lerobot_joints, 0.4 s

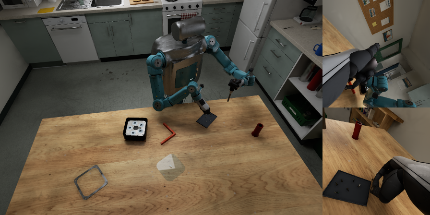R joints 35 13 -37 126 12 -103 48, 459 -64 875, -3 19 -98, 100 2 -3, 0, tips 17 41 106, 19 53 108, 7 45 63. L joints 41 31 -23 96 135 -66 36, 450 89 1095, -62 -71 33, -73 68 9, 0, tips 65 -96 79, 21 -31 71, 5 -31 61. Torso joints 252. Base. Camera 1047 -758 1902, -58 33 -75, 52 85 -3
{"right_j1.pos": 35.3, "right_j2.pos": 13.4, "right_j3.pos": -37.1, "right_j4.pos": 126.1, "right_j5.pos": 11.8, "right_j6.pos": -103.2, "right_j7.pos": 48.2, "right_grip.pos": 0, "right_thumb_x.pos": 17.5, "right_thumb_y.pos": 41.5, "right_thumb_z.pos": 105.9, "right_index_x.pos": 18.9, "right_index_y.pos": 53.4, "right_index_z.pos": 107.6, "right_middle_x.pos": 6.6, "right_middle_y.pos": 45.3, "right_middle_z.pos": 62.8, "left_j1.pos": 41.4, "left_j2.pos": 31.4, "left_j3.pos": -22.6, "left_j4.pos": 96.5, "left_j5.pos": 134.9, "left_j6.pos": -66.0, "left_j7.pos": 35.6, "left_grip.pos": 0, "left_thumb_x.pos": 65.3, "left_thumb_y.pos": -95.6, "left_thumb_z.pos": 78.8, "left_index_x.pos": 20.9, "left_index_y.pos": -30.5, "left_index_z.pos": 70.5, "left_middle_x.pos": 4.6, "left_middle_y.pos": -31.4, "left_middle_z.pos": 60.7, "t1.pos": 251.6, "forward.pos": 0.0, "left.pos": 0.0, "turn_left.pos": 0.0}

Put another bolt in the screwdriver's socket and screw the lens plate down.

{"right_j1.pos": 35.1, "right_j2.pos": 13.6, "right_j3.pos": -36.9, "right_j4.pos": 126.3, "right_j5.pos": 11.9, "right_j6.pos": -103.1, "right_j7.pos": 48.2, "right_grip.pos": 0, "right_thumb_x.pos": 20.5, "right_thumb_y.pos": 57.3, "right_thumb_z.pos": 95.7, "right_index_x.pos": 22.3, "right_index_y.pos": 38.7, "right_index_z.pos": 96.4, "right_middle_x.pos": 6.6, "right_middle_y.pos": 45.3, "right_middle_z.pos": 62.8, "left_j1.pos": 41.5, "left_j2.pos": 31.5, "left_j3.pos": -22.7, "left_j4.pos": 96.8, "left_j5.pos": 134.6, "left_j6.pos": -65.7, "left_j7.pos": 35.8, "left_grip.pos": 0, "left_thumb_x.pos": 64.4, "left_thumb_y.pos": -95.7, "left_thumb_z.pos": 79.5, "left_index_x.pos": 21.6, "left_index_y.pos": -32.0, "left_index_z.pos": 65.3, "left_middle_x.pos": 5.2, "left_middle_y.pos": -33.9, "left_middle_z.pos": 58.1, "t1.pos": 251.7, "forward.pos": -1.0, "left.pos": -31.7, "turn_left.pos": -4.3}
